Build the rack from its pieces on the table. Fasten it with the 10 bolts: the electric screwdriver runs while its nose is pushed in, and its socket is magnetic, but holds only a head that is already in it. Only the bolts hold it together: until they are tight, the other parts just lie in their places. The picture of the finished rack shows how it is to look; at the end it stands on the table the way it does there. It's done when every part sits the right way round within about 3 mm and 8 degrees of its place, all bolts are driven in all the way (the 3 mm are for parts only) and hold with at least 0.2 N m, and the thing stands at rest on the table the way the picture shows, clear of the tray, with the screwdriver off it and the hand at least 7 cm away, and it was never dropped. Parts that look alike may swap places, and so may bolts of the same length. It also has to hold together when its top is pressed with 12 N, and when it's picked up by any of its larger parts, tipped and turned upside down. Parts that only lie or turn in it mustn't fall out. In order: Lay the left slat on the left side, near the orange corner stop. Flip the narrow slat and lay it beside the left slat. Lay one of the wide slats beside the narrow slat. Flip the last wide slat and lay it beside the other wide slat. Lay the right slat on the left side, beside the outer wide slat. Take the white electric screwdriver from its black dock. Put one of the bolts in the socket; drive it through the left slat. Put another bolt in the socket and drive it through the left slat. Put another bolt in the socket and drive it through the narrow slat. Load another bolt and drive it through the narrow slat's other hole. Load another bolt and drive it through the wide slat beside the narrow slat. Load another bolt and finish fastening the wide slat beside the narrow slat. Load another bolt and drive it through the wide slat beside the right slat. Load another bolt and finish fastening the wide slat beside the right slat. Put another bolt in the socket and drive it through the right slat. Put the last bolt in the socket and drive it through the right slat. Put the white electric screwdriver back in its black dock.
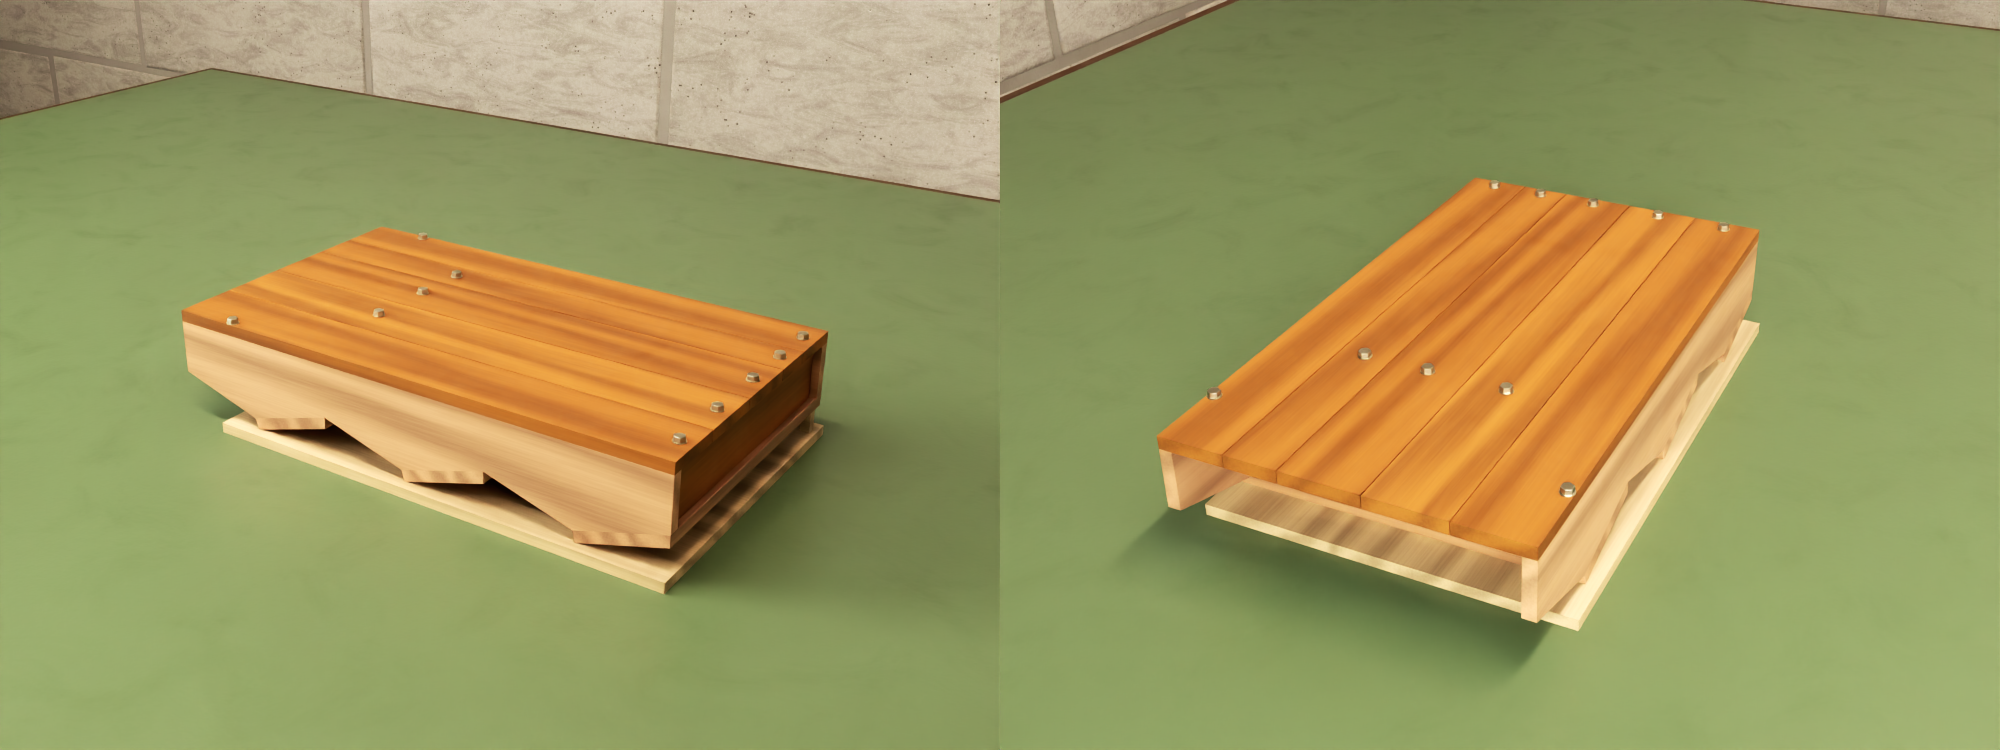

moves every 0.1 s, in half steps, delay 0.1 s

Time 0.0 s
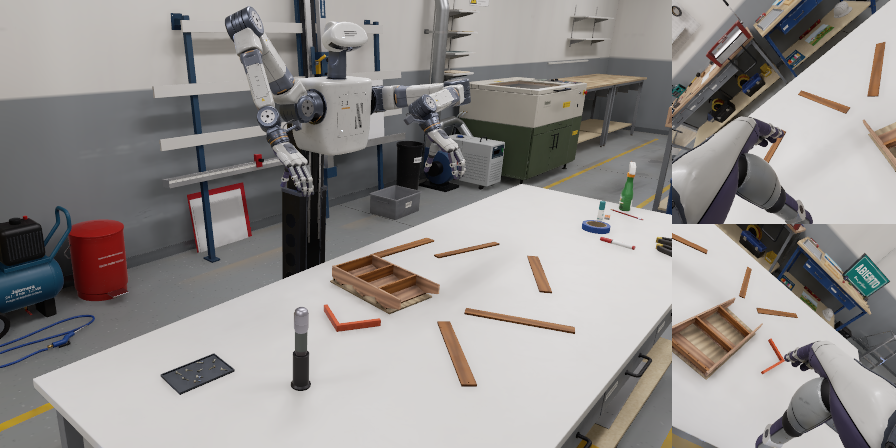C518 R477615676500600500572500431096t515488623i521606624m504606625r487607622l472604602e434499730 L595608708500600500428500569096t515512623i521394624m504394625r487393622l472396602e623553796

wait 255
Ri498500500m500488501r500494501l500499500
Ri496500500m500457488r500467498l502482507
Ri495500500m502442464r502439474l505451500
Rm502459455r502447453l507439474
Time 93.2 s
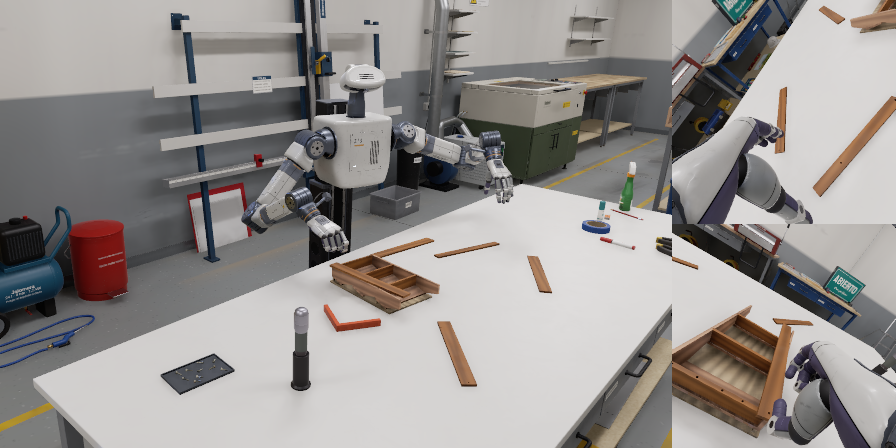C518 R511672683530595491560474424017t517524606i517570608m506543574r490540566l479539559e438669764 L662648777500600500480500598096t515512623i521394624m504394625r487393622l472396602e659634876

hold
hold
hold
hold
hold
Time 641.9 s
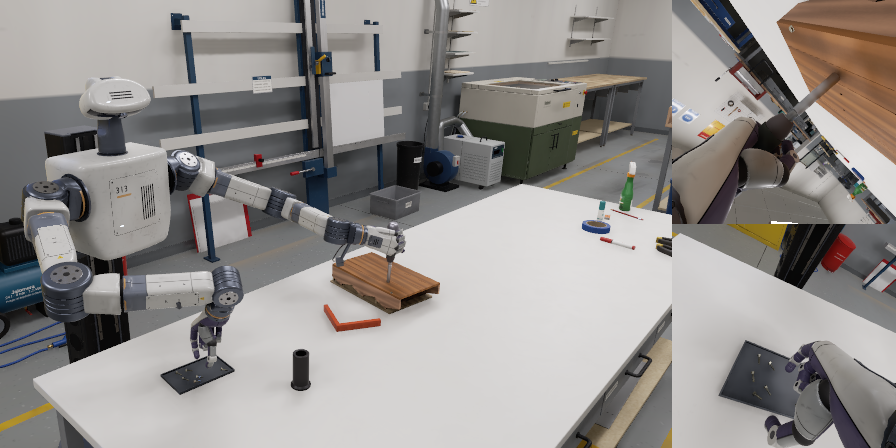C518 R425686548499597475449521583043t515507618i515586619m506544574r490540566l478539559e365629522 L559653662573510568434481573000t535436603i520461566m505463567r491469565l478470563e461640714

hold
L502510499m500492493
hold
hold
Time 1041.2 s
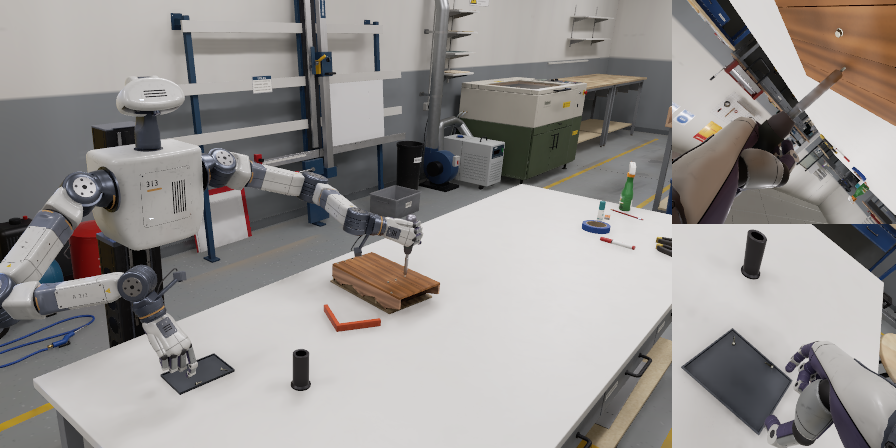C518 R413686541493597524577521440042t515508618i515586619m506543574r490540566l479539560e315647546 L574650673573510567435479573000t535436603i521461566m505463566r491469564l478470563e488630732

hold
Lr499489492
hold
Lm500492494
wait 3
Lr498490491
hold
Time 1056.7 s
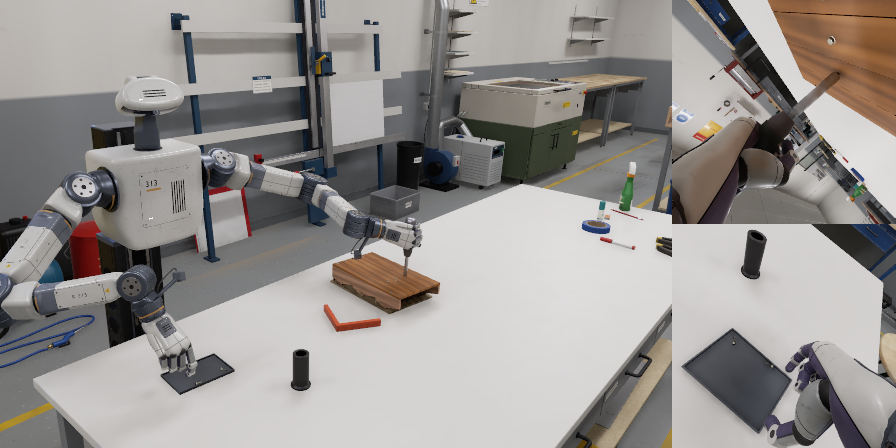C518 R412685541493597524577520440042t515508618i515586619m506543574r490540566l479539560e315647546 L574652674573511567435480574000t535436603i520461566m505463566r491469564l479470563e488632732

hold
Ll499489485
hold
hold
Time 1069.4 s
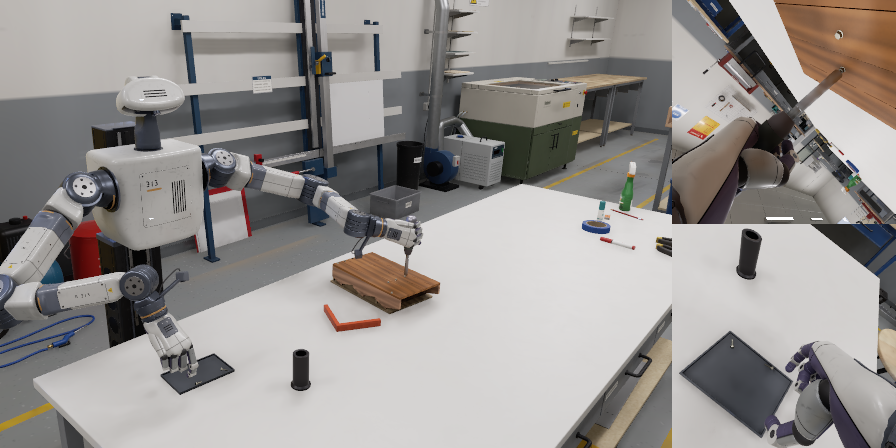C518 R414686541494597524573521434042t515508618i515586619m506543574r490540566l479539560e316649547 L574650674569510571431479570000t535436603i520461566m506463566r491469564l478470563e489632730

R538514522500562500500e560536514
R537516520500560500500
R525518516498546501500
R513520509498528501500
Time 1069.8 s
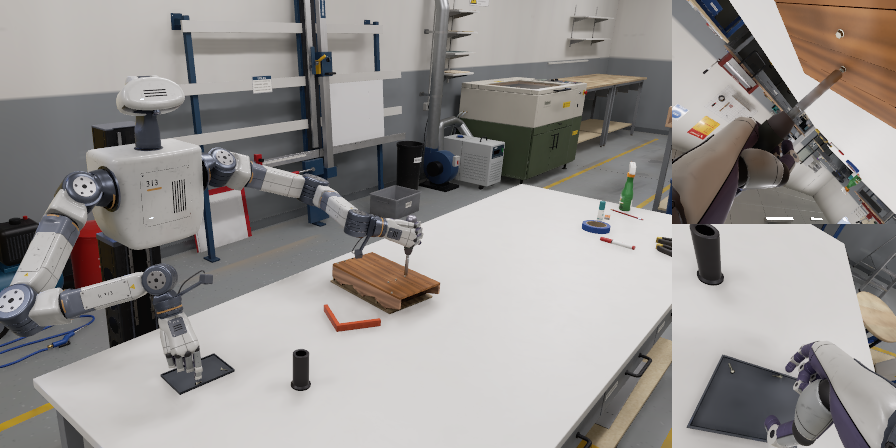C518 R421688545504597525543521412042t515508618i515586619m506543574r490540566l479539560e326655549 L574650674569510571431479570000t535436603i520461566m506463566r491469564l478470563e489632730

R503518503
R499514502500502500500
R493508504
R487502506
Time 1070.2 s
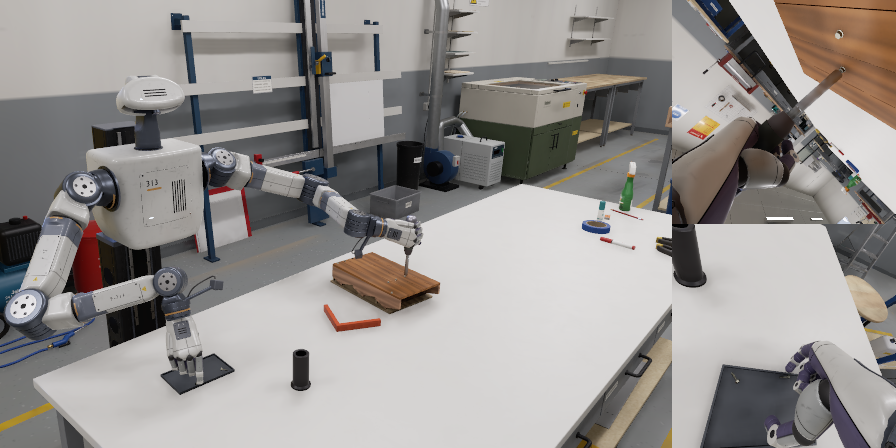C518 R423692547507597523531520407042t515508618i515586619m506543574r490540566l479539560e330659551 L574650674569510571431479570000t535436603i520461566m506463566r491469564l478470563e489632730

R483500507
R482502511i500498500
R482504516
R483506520i499493500
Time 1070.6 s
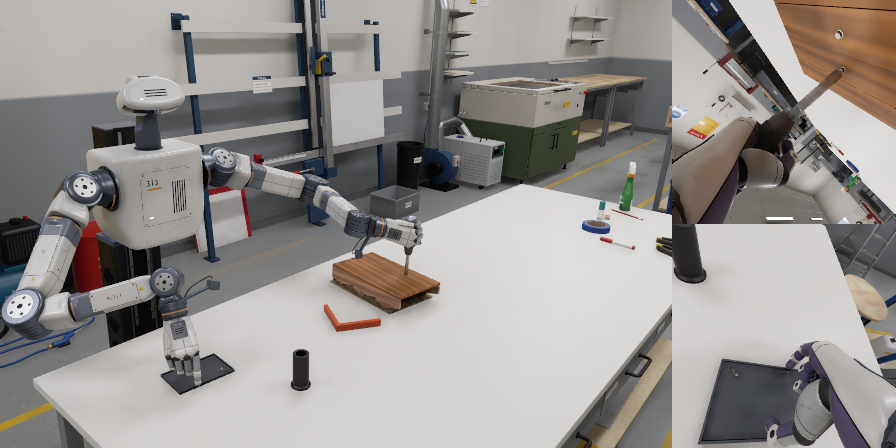C518 R421692548507597523532520407045t515508618i516592619m506543574r490540566l479539560e327659552 L574651674569510571431479570000t535436603i520461566m506463566r491469564l478470563e489632730

R485506521i499489500
R488506522i498486500
R489504520i498483500 Li500494491
R492500517i499481500
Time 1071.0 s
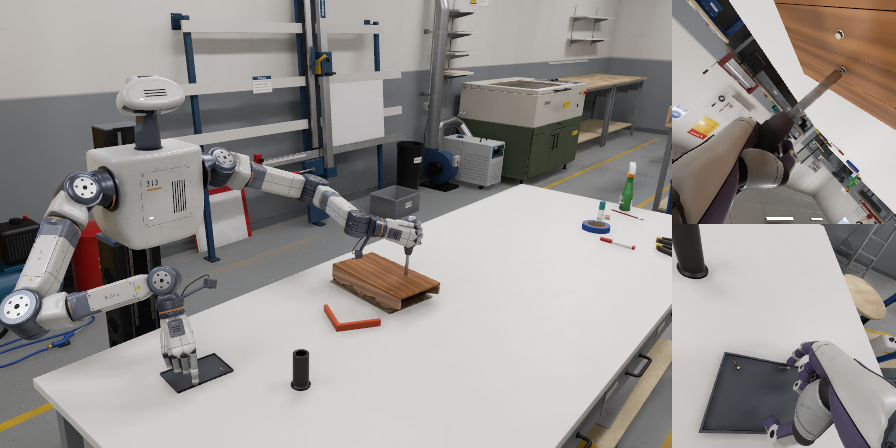C518 R419693550508597522532519407048t515508618i516597619m506543574r490540566l479539560e325659552 L574651674569510571431479570000t535436603i520461566m506463566r491469564l478470563e489632730

R493490512i500479500
R494480508t500501498i500483500
R497476503500508500500t501511489i500496501
R500478494494518500500t501512489i500507501 Lr498490491
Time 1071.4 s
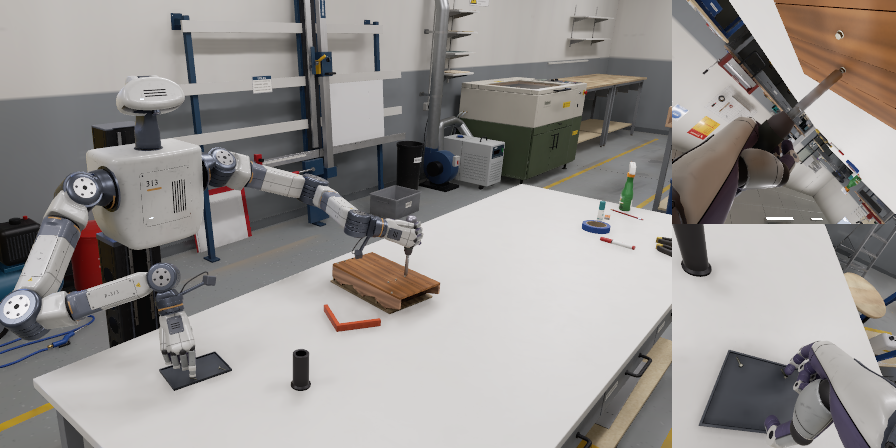C518 R417691552507597523532520407038t515508618i515579619m506543574r490540566l479539560e325659552 L574650674569510571431479570000t535436603i520461566m506463566r491469564l478470563e489632730

R502488491490528501500t501510492
R501494489485534500500t501507497i500503500 Li501494492l500489484
R502500491484538501500t501510499e535512506
R504502491482540503500
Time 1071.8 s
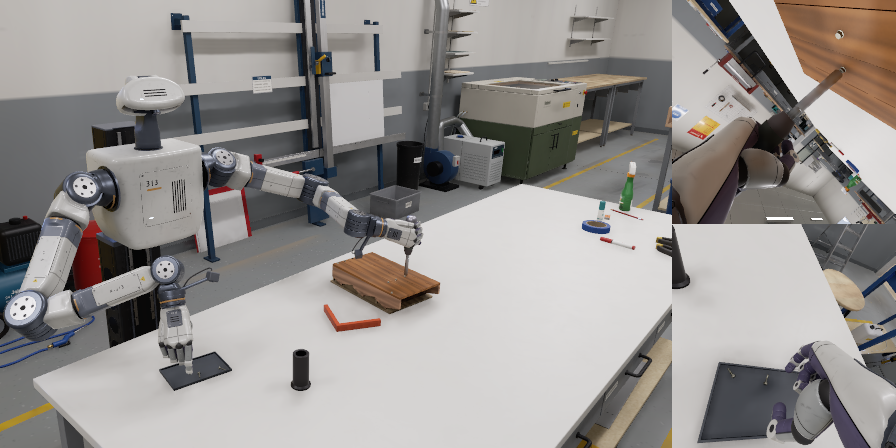C518 R418688550510598516516514402028t516522607i515586620m506543574r490540566l479539560e329660553 L574650674569510571431479570000t535436603i520461566m506463566r491469564l478470563e489632730

R504504491485540504500
R506502492487536504500e546492493
R508502493487534504500e546432449 Li500494492r499490491
R506504492487532506500t500498500e552382420
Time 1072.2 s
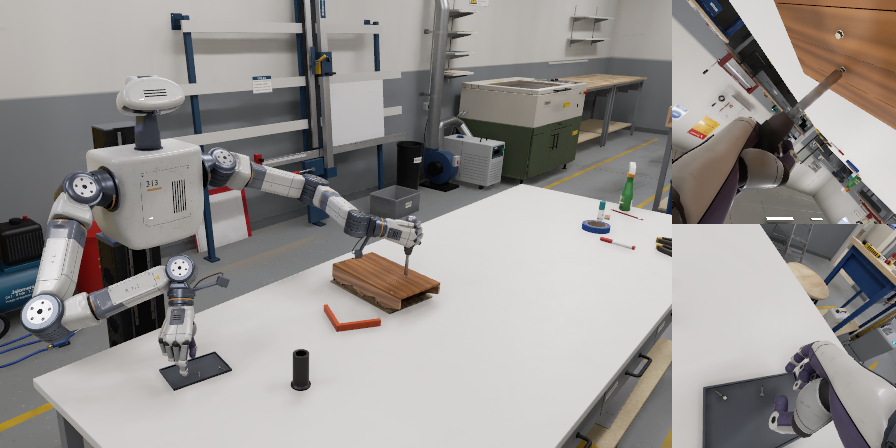C518 R419689548511599503489504401021t517530606i515586620m506543574r490540566l479539560e337662554 L574651674569510571431479570000t535436603i521461566m506463566r491469564l479470563e489632730

R499506488488530508500t499495499i501490499m500500499r500500499l500500499e549384434
R495514491493522504500t500503497i502478496m500500497r500500497l500500497
R497516497497512503500t501513494i504469491l501500497e515484494
R498518499t502514495m500500497r500500497l501500497 Lm499492493l499489485
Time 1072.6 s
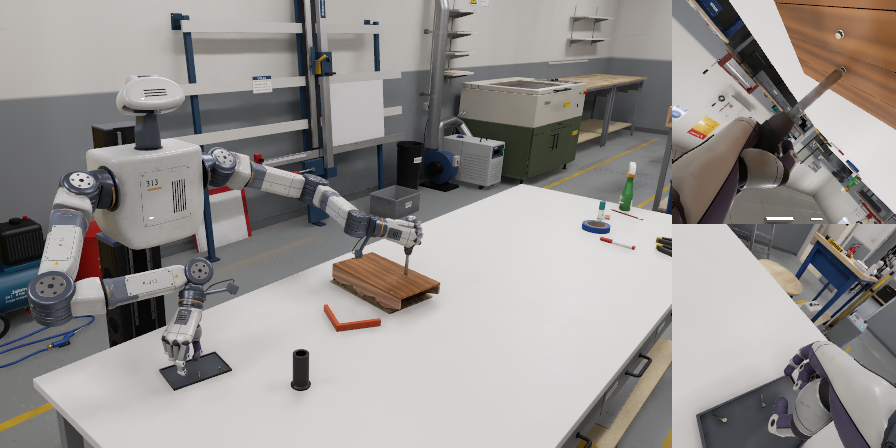C518 R419690546508599492470495405017t517528605i516575619m506543573r490540565l479539558e346643542 L574650674569510571431479570000t535436603i520461566m506463566r491469564l479470563e489632730

R501510498t502513496i503486488m500500497r500500497l501501497
R502506499t502517495i503490484m500500497r500500497
R501502502t501511497i502494488m500500497r500500497l500500498 Li500494492
Rt501505501i501495493m500500497r500500497l500500498
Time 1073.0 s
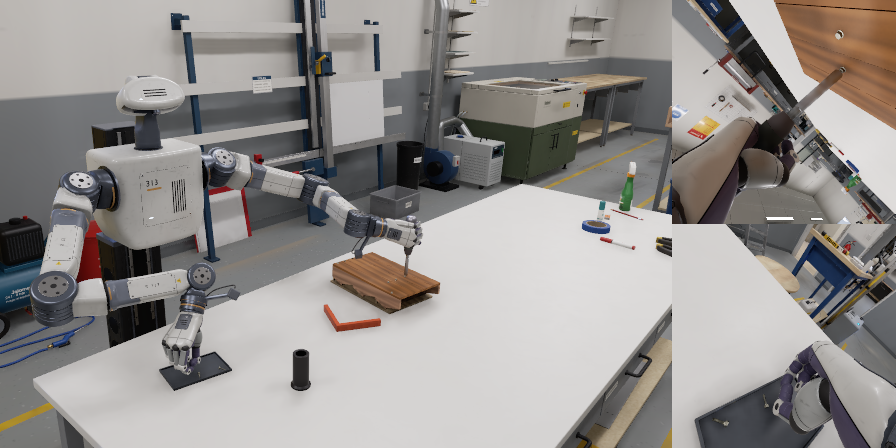C518 R419692546507599492469494405000t518545599i519555608m507543569r491540561l480540555e347644543 L574650674569510571431479570000t535436603i520461566m505463566r491469564l479470563e489632730

Rt500499504i498495495m500500497l500500498
Rt498486508i496504501m500500505r500500504l500500504
Ri499501501m500499507r500500505l500499505 Lm500492494
Rt500489507m500500506
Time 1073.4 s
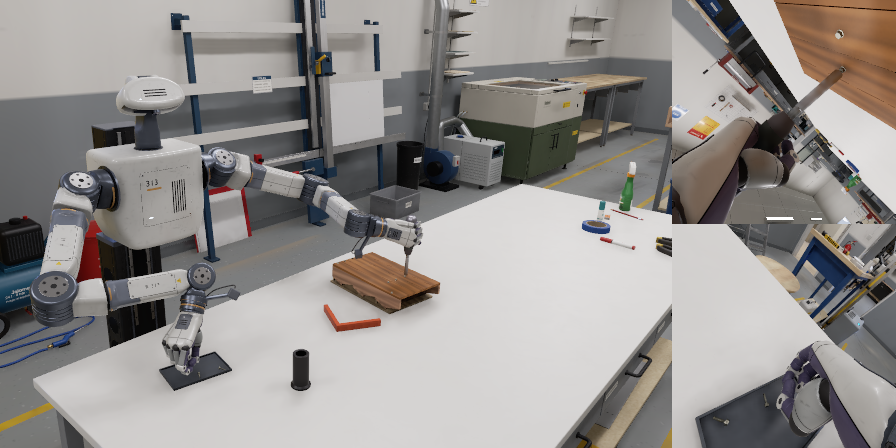C518 R419692546507599492469494405000t518547599i519559607m507543567r491540560l479540554e347644543 L574650674569510571431479570000t535436603i520461566m505463566r491469564l479470563e489632730

Rt500496503m500501504r500500502
Rm500501502r500500502l500500502
hold
Rr499500502
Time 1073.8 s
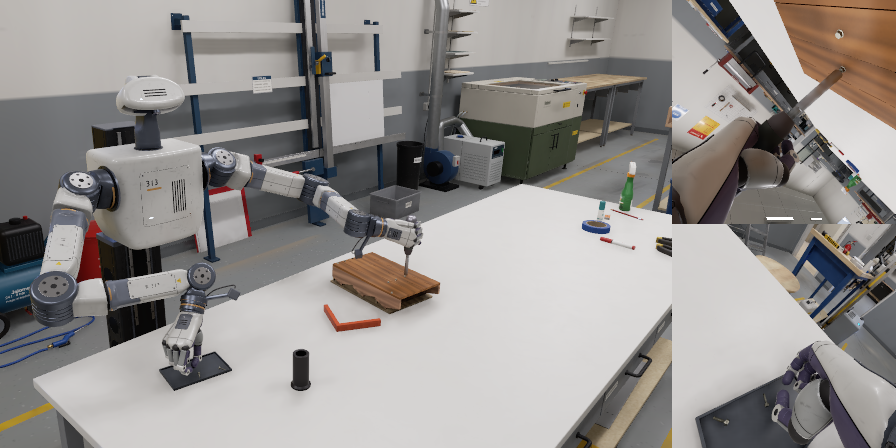C518 R419692546507599492469494405001t518535606i518559608m507544574r491540565l479539559e347644543 L574650674569510571431479570000t535436603i520461566m505463566r491469564l479470563e489632730

hold
hold
hold
hold
hold
hold
hold
hold
hold
hold
hold
hold
hold
hold
hold
Lr498490492
hold
Ll499489485
hold
hold
hold
hold
hold
Lr499490491
hold
hold
hold
hold
hold
Lm499492495
Li499494492
hold
Lm500492494
Li500494492
hold
hold
hold
hold
Li501494492
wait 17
Lm500492493
Li500494492
hold
hold
hold
hold
hold
hold
hold
Lm499492494
hold
hold
hold
hold
hold
Lm500492494
Ll500489484
hold
hold
hold
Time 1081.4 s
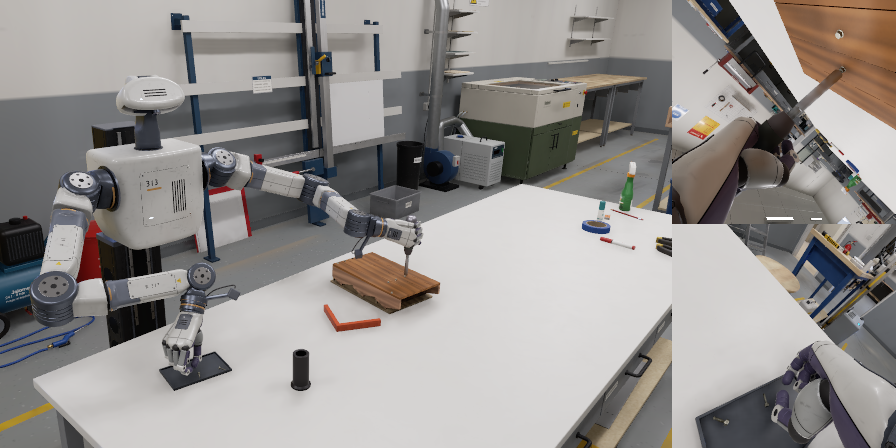C518 R419692546507599492469494405001t518535606i518559608m507544574r490540566l479539559e347644543 L574650674569510571431479570000t534436603i520461566m506463566r491469564l479470563e489632730

hold
hold
hold
hold
hold
Ll499489485
hold
hold
hold
hold
hold
Li500494493
hold
hold
hold
hold
hold
Li500494492
hold
hold
hold
hold
hold
hold
hold
hold
hold
hold
hold
hold
hold
hold
hold
hold
hold
hold
hold
hold
Ll499489485
hold
hold
hold
hold
hold
hold
hold
Li501494491
hold
hold
hold
hold
hold
Li500494492
hold
hold
hold
hold
hold
hold
hold
hold
Lm499492494
hold
hold
hold
Li500494492
hold
hold
hold
hold
hold
hold
hold
Lm500492494
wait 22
Lr498489492
hold
R500500500t500497500i500503500
R502500501500504500500e508494498
R506500507500508500500e519484494 Lr499490491
R514498513500516500500e541464490
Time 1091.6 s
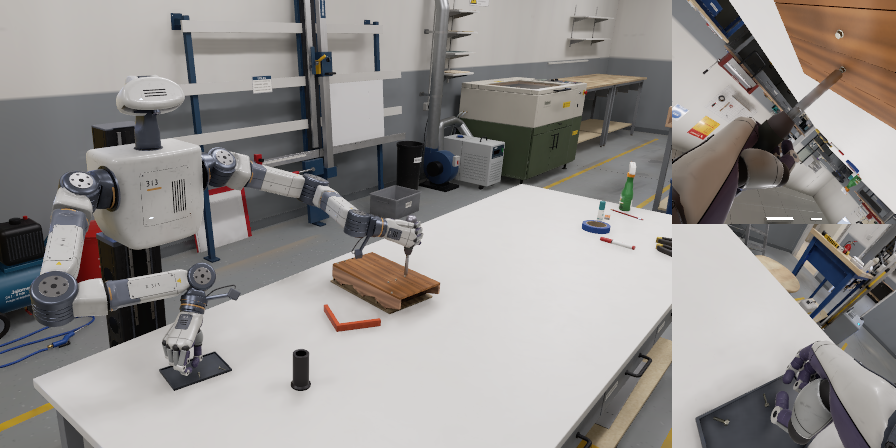C518 R419693546507599492468495405004t518533606i518561608m507544574r490540566l479539559e348644543 L574650674569510571431479570000t535436603i520461566m505463566r491468564l478470563e489632730

R520498517500524500500e559448489
R527496521500530500500e573440493
R528496525502536499500e578444502 Ll499489484
R529496527502538499500e576452511 Lm500492493
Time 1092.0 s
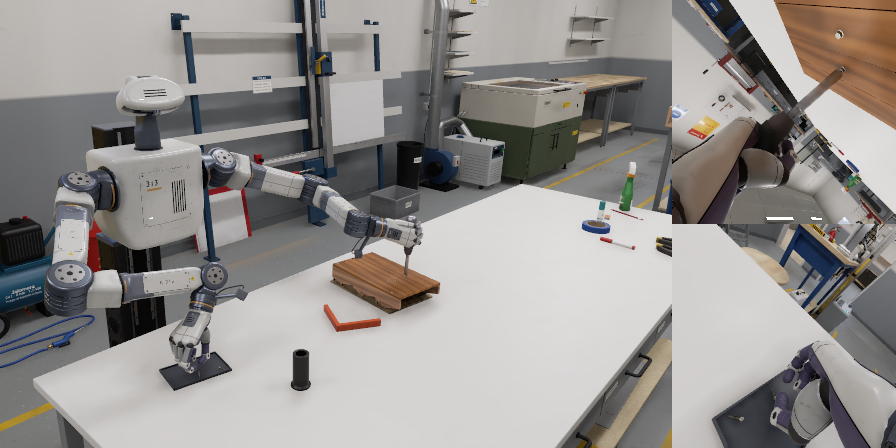C518 R423692549506599491455494411005t518533606i518562608m507544574r490540566l479539559e358635541 L574650674569510571431479570000t535436603i520461566m505463566r491468564l478470563e489632730

R529496527500538500500e572462517
R529498527500536500500e569470522
R528498525500536500500e561478524
R526498524500532500500e550484523
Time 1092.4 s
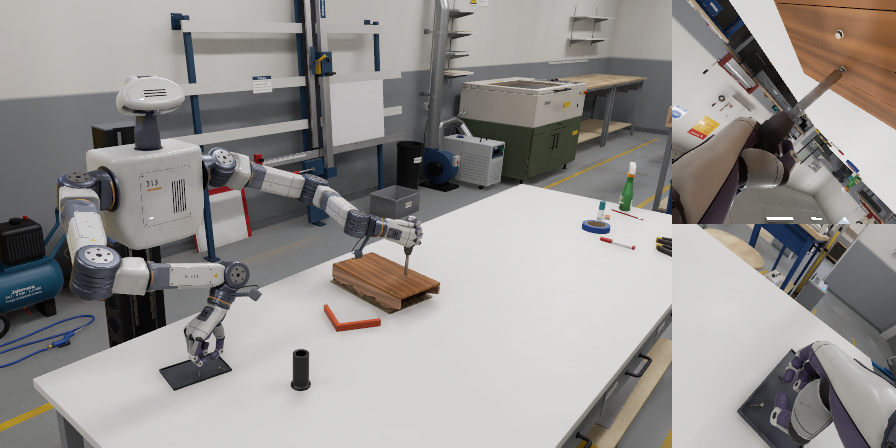C518 R429692555503599490432495427005t518533606i518562608m507544574r490540566l479539559e375626545 L574651674569510571431479570000t535436603i520461566m506463566r491469564l478470563e489632730

R522500519501526502500e540490522 Ll500489484
R516502512502518501500
R512502505502512499500
R505504503
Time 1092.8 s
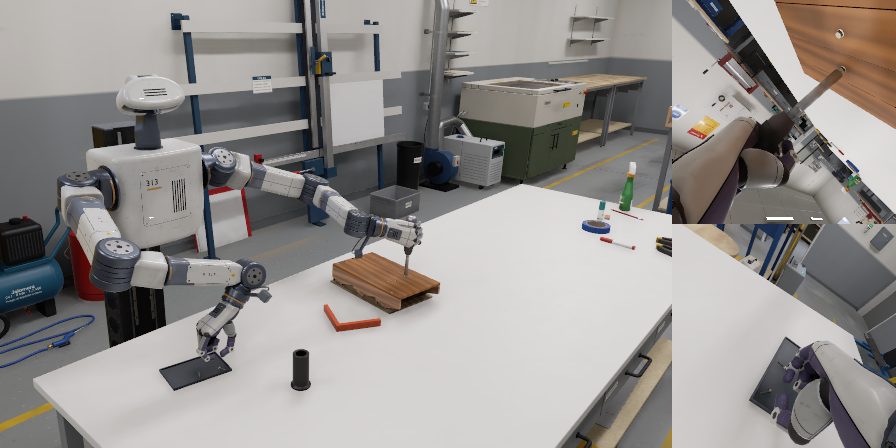C518 R433692558501599490421494439005t518533606i518562608m507544574r490540566l479539559e381625548 L574650674569510571431479570000t535436603i520461566m506463566r491469564l479470563e489631730

R502504499
hold
hold
Ll499489485
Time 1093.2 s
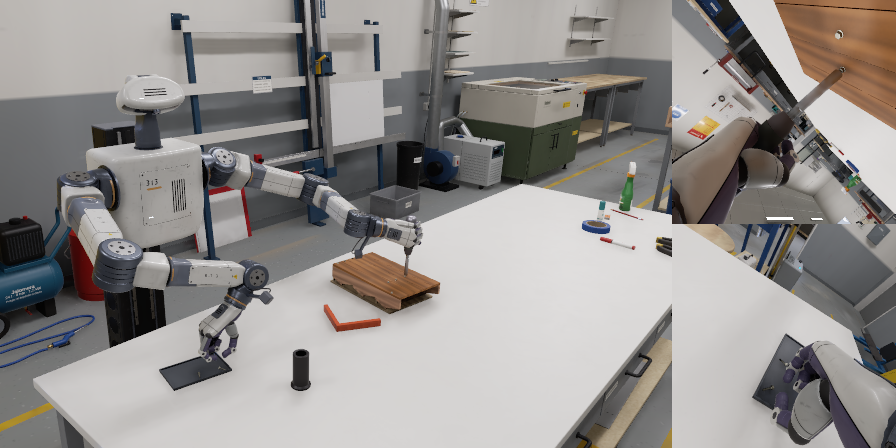C518 R434692558501599490420495440005t518533606i518562608m507544574r490540566l479539559e381626549 L574650674569510571431479570000t535436603i520461566m505463566r491469564l479470563e489632730

Lm499492494
hold
hold
hold
Lm500492494
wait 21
R500502500 Li500494493r498490491
R501506498
R501508498
R503510495e504494501
R503510495500498500500
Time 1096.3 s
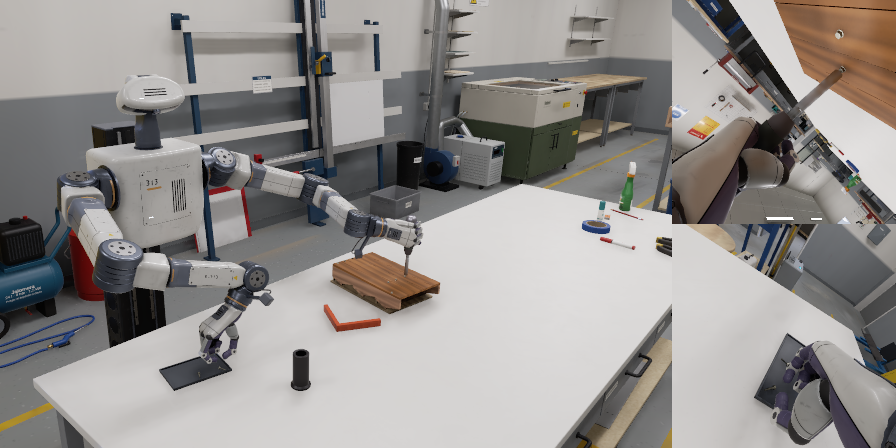C518 R434693558501599490420495441005t518533606i518562608m507544574r490540566l479539559e381626549 L574650674569510571431479570000t535436603i520461566m506463566r491469564l479470563e489632730

R504508493e508484500
R502508493500498500500 Li500494492
R504508493
R503510495500498500500 Lr499490491
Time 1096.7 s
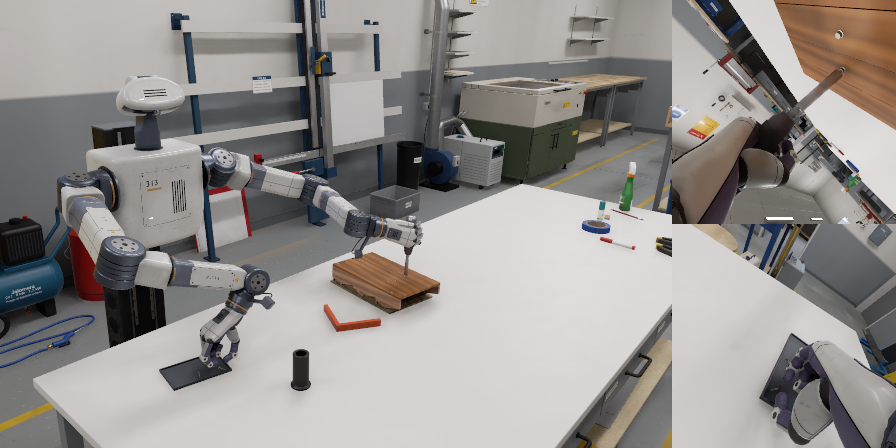C518 R435695557501599490420495440005t518533606i518562608m507544574r490540566l479539559e383624549 L574651674569510571431479570000t535436603i520461566m506463566r491469564l479470563e489632730

R503510495
R499508498
R500508500
R499508502
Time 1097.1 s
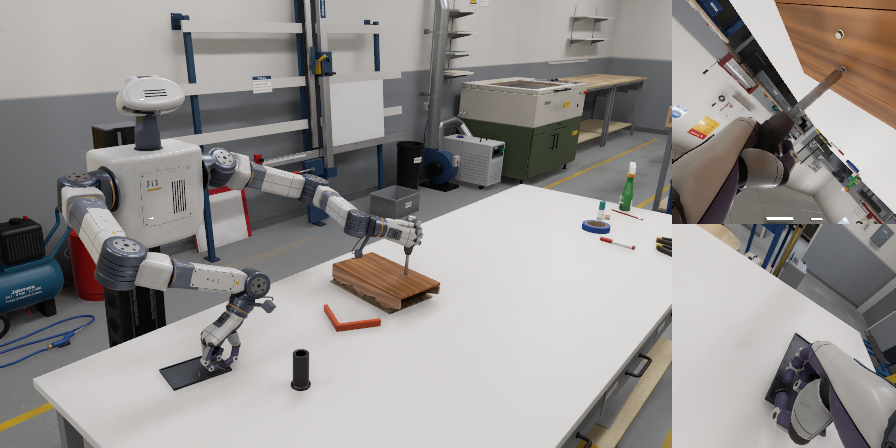C518 R435697556501599490421495439005t518533606i518562608m507544574r490540566l479539559e383625549 L574650674569510571431479570000t535436603i520461566m506463566r491469564l479470563e489632730

R499510502
R500500500i499500500
Lm499492494
R499498498t499498502
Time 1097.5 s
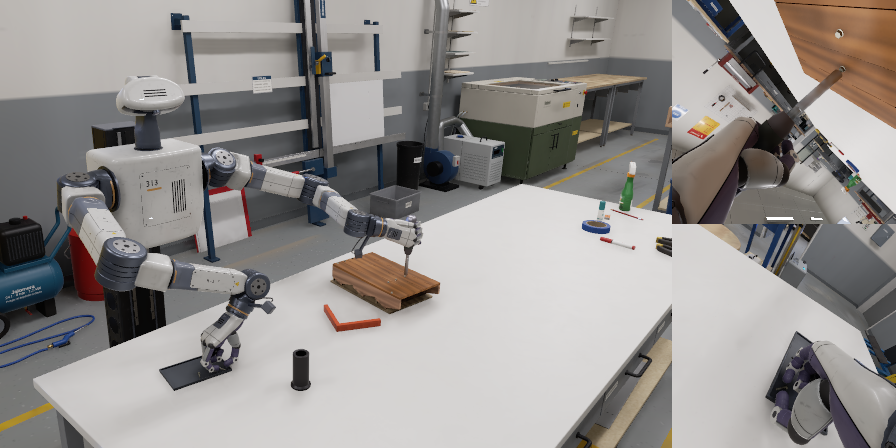C518 R435698556502599490421495439004t518534605i518562608m507544574r490540566l479539559e383625550 L574650674569510571431479570000t535436603i520461566m506463566r491469564l479470563e489632730

hold
Rt499498501
Rt499498501
hold
Lm500492494
hold
Rt499501501i500498500
Rt500501499i500498499
Rt501504498i501496498m500500498r500501498l500500498
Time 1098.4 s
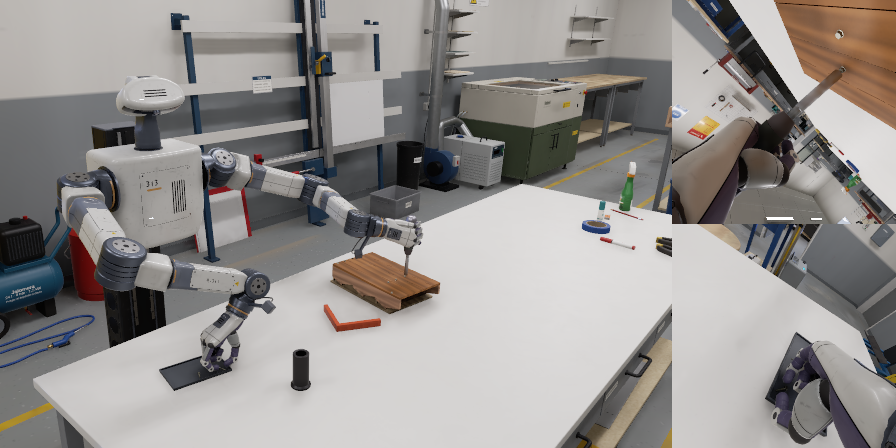C518 R435697556501599490421495439004t517533607i518561608m507544574r490540566l479539559e383625549 L574650674569510571431479570000t535436603i520461566m505463566r491469564l479470563e489632730

Rt501506497i501494497m500500497r500500497
R498502501m500500497l501500497
R498504501m500500497r500500497
R500506500t500502500i500498500m500500497r500500497l501501497
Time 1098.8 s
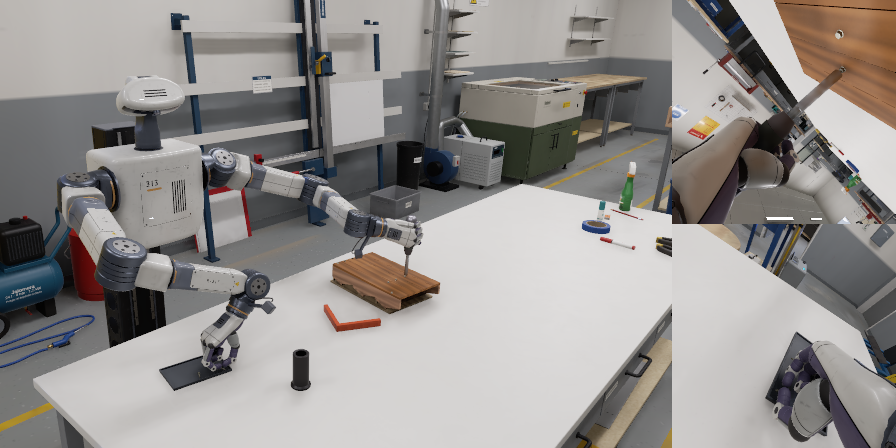C518 R435698556501599490421495439000t518539604i519555605m507544570r490540563l479539556e383626550 L574650674569510571431479570000t535436603i520461566m505463566r491469564l479470563e489632730

R498504499t499496503i499504503m500499503r500500502l500500502
R495506497i499504503m499500505r500501504
R490506495t499494504
R490506493t500494504r500500502l500500502
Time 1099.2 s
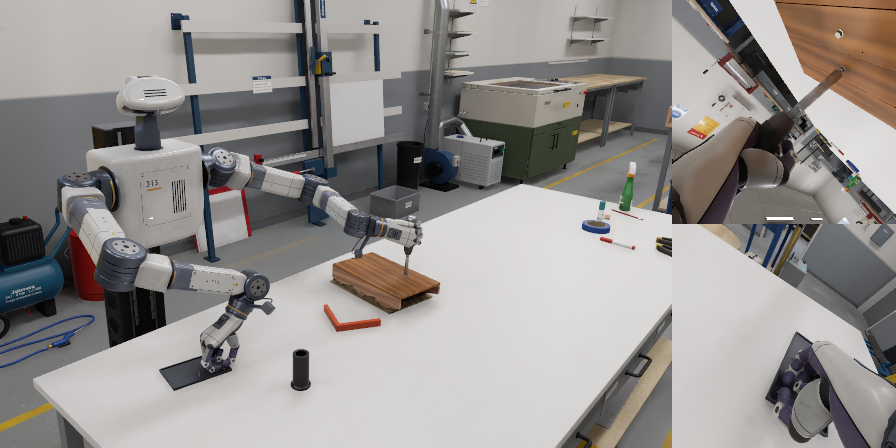C518 R435698556502599490421495439000t518539604i518558608m506543573r490540565l479539558e383626549 L574650674569510571431479570000t535436603i520461566m505463566r491469564l479470563e489632730

R489506491t499494504m500500501 Li501494492
R489506491t499494505
R490506493
R488508493
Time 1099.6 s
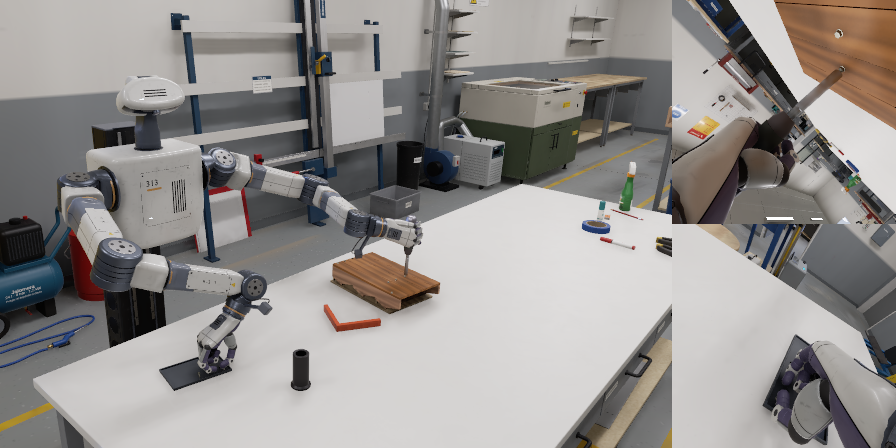C518 R433698554502599490421495439001t518535605i518559608m506543574r490540566l479539559e381625548 L574650674569510571431479570000t535436603i521461566m505463566r491469564l479470563e489632730

R488508493
R488506493t499499503i500498500
R492506494t500501500i501498499
Rt501506497i501496498m500500498r500500498l500500498
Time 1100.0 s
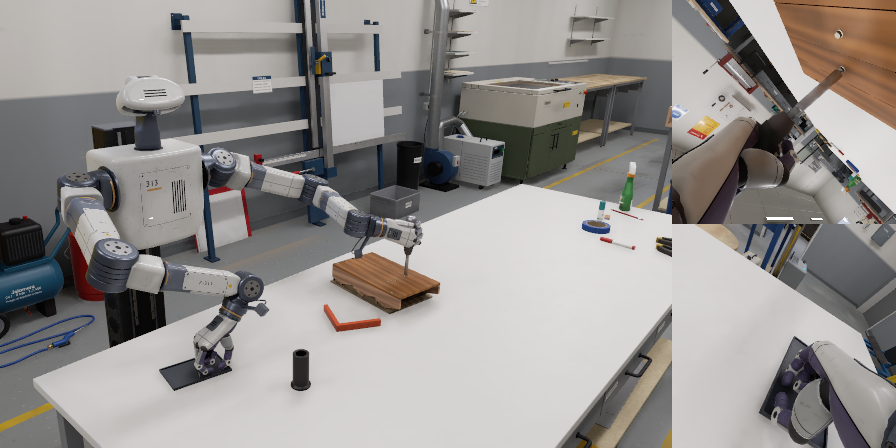C518 R431698553502599490421495439002t517534608i518558608m506543574r490540566l479539559e379625547 L574651674569510571431479570000t535436603i521461566m505463566r491469564l479470563e489632730

R498502499t501508496i501494497m500500497r500500497 Li500494491
Rm500500497r500500497l501500497
R500502500m500500497r500500497
R500504500t499497501i499504502m500500499r500500499l501500500
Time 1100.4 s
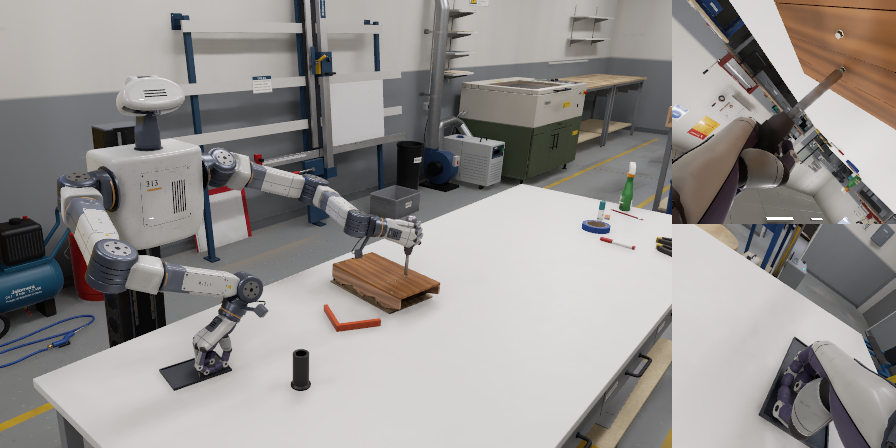C518 R431698553501599490421495439000t518541604i519553605m506543571r490540563l479539557e379625547 L574650674569510571431479570000t535436603i520461566m505463566r491469564l479470563e489632730

R500506500t499497502m500500502r500500502l500500503
R500506500t500499502i500500502m500500504r500500504 Li500494492
Rt500503502i500497501
Ri500496501
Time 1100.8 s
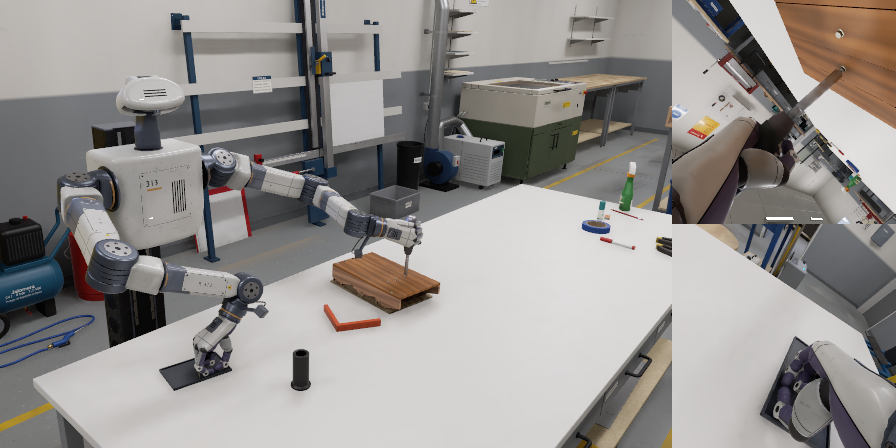C518 R431699553501599490421495439000t518540605i519555607m506543573r490540565l479539559e379626547 L574650674569510571431479570000t535436603i520461566m505463566r491469564l479470563e489632730

Rt500503501i500497500
R498508499t500501499i500498499r500500499
R498508499t501503498i501495498m500500498r500500497l500500498
Rt501505497i501494497m500500497
Rm500500497r500500497l501500497
Rm500500497r500500497e478562509 Ll499489486
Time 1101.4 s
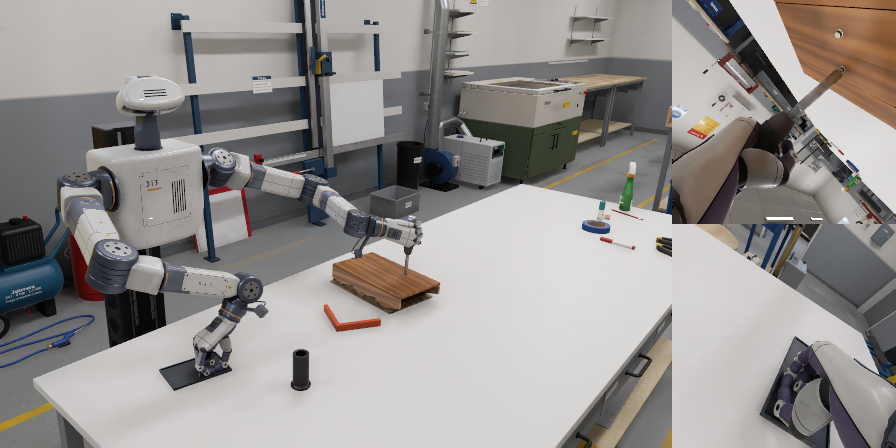C518 R431699553502599490421495439000t518541605i519553607m506543571r490540563l479539557e379626547 L574650674569510571431479570000t535436603i520461566m505463566r491469564l479470563e489632730

Rm500500497r500500497l501501497
Rm500500497r500500497
Rm500500497r500500497l500500498 Ll499489485
Rm500500497r500501497l500500498
